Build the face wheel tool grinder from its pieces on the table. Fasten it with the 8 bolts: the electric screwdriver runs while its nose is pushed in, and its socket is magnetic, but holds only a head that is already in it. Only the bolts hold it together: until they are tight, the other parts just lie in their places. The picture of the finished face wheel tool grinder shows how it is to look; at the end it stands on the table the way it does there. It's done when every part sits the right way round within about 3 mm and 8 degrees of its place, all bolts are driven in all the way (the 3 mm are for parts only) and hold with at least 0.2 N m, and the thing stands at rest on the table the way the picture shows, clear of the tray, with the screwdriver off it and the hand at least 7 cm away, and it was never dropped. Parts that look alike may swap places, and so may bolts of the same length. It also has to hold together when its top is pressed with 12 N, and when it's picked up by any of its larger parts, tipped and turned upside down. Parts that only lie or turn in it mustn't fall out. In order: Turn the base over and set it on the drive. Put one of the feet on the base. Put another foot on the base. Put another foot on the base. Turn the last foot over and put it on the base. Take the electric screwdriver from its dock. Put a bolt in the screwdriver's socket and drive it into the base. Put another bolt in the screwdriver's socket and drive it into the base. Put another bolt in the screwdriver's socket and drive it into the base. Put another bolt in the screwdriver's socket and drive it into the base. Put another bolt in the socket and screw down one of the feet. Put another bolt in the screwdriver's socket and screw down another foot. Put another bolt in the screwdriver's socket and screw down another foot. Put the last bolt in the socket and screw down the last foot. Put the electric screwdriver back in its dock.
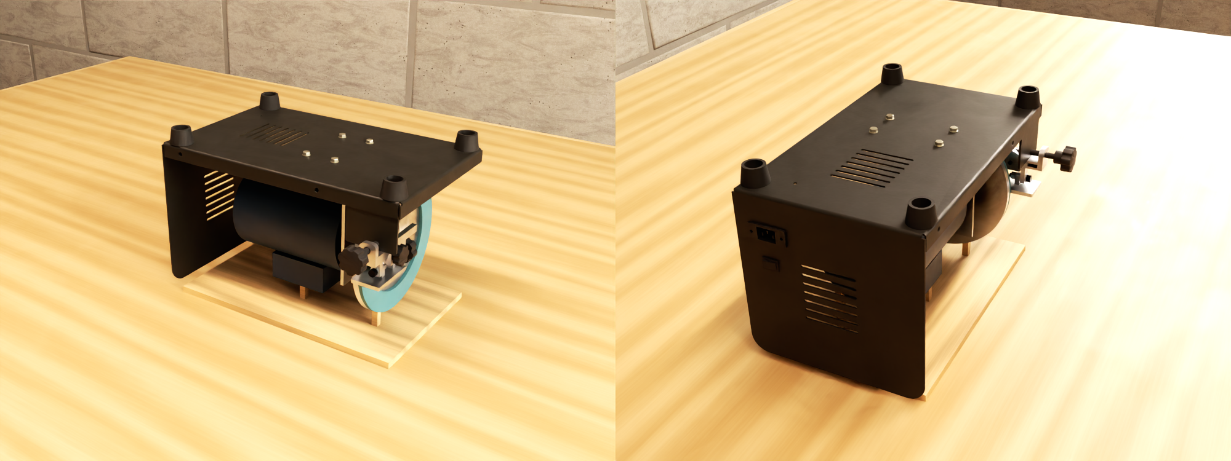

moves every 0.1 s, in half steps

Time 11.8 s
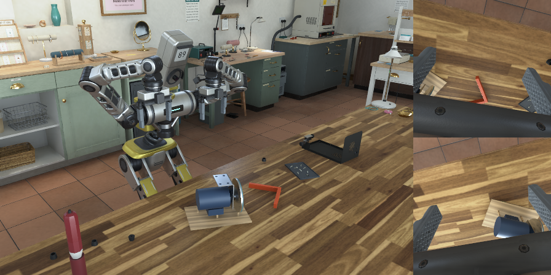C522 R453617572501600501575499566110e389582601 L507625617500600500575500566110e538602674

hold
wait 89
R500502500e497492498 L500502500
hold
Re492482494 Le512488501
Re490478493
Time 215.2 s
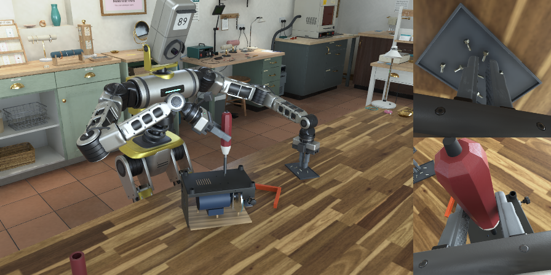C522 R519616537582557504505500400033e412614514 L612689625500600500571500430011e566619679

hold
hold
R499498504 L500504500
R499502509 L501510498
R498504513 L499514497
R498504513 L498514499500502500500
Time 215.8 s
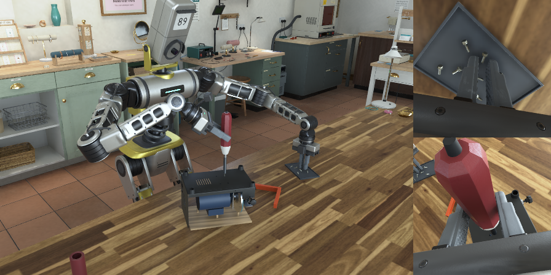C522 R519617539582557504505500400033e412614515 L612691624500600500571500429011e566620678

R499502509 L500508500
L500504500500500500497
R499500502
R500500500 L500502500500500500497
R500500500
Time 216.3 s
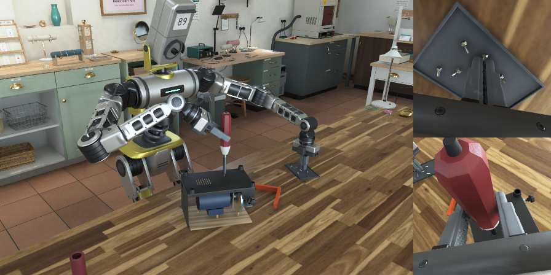C522 R519618540582557504505500400033e412615515 L612691624500600500571500429002e566620678

R500500500
hold
hold
R500500500
hold
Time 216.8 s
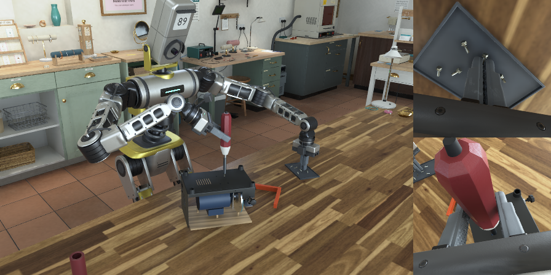C522 R519618540582557504505499400033e412615515 L612691624500600500571500429002e566620677

hold
hold
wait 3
R499498502
R498494506
R498492511
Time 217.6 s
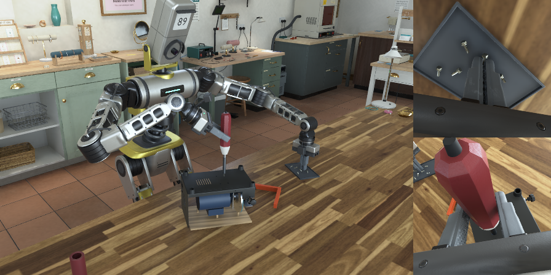C522 R518618541582558504505500400033e412615515 L612691624500600500571500429002e566620677

R500494510
hold
R500500500
hold
R500500500
hold
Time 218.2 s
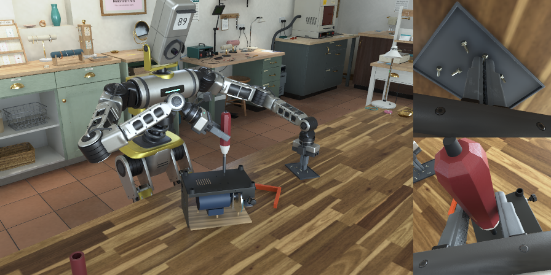C522 R519618542582557504505500400033e413615515 L612691624500600500571500429002e566620677

hold
hold
R499498502
R497500501
R498500499
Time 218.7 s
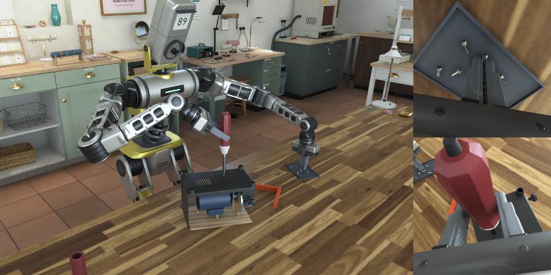C522 R518618542582557504505500400033e412615515 L612691624500600500571500429002e566620677

hold
R503498499
R503498502
R501500503
R497500501
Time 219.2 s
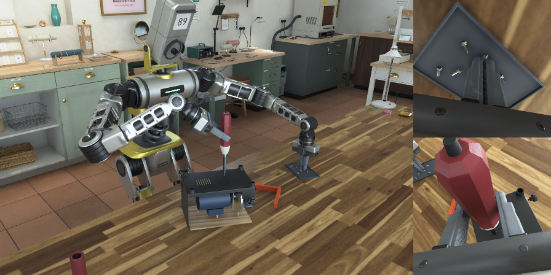C522 R519618542582558504505500400033e413615515 L612691624500600500571500429002e566620678

hold
R498500499e497494498
R500500500
hold
hold
hold
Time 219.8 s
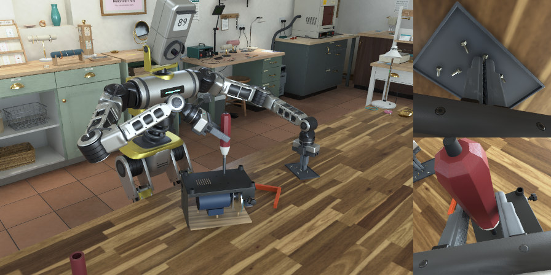C522 R518619542582557504505500400033e412615514 L612691624500600500571500429002e566621678

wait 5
R500500500
R500504500
R499504502
hold
hold
R499498497
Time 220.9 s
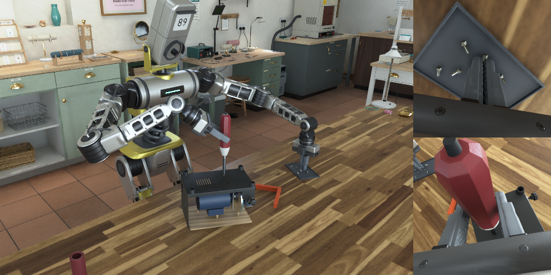C522 R518620542582557504505500400033e412615515 L612691624500600500571500429002e566621678

R501498498
R502498501
hold
R498498503
R497500501
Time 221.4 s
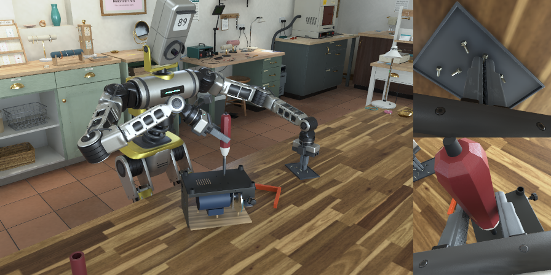C522 R518619542582557504505500400033e412615515 L612691624500600500571500429002e566621678

R499500497
hold
R503498499
R501498503
R496498502
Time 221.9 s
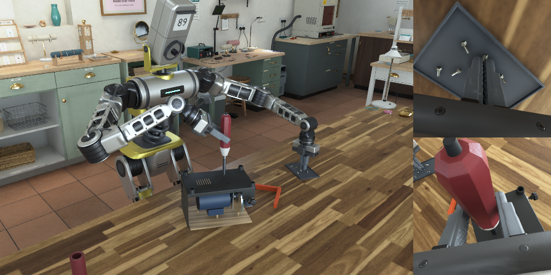C522 R519620542582558504505500400033e412615515 L612691624500600500571500429002e566621678

R498498499
R501498496
R501498498
hold
R501498503
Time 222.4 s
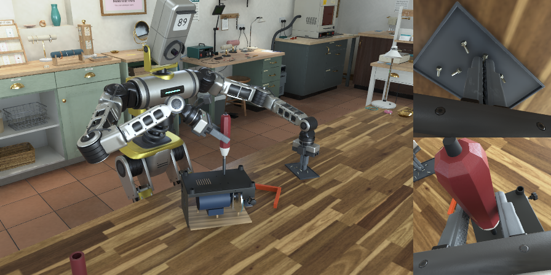C522 R518620542582557504505500400033e412615515 L612691624500600500571500429002e566621678

hold
hold
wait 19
R500502500
R500506500
R500510500
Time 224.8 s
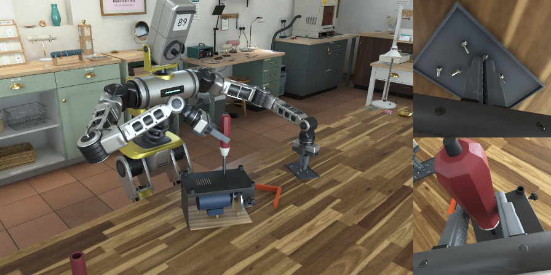C522 R518620542582557504505500400033e412615515 L612691624500600500571500429002e566621678

R500514500
R500514500
hold
hold
hold
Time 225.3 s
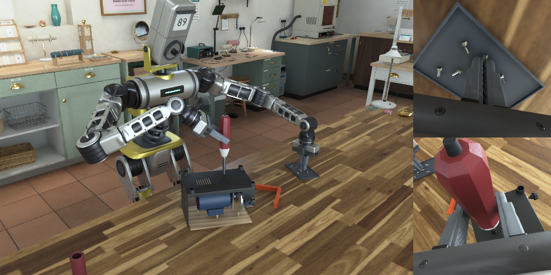C522 R518621542582557504505499400033e411616515 L612691624500600500571500429002e566621678

R503510499
hold
R503512499
hold
hold
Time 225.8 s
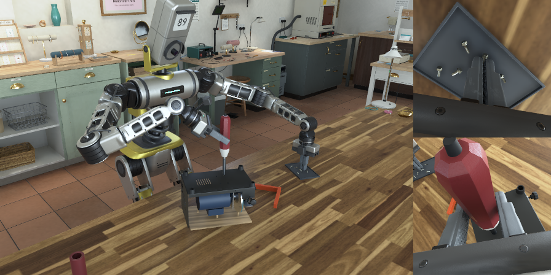C522 R518621542582557504505499400033e411616515 L611691624500600500571500429002e566621678

hold
hold
hold
hold
hold
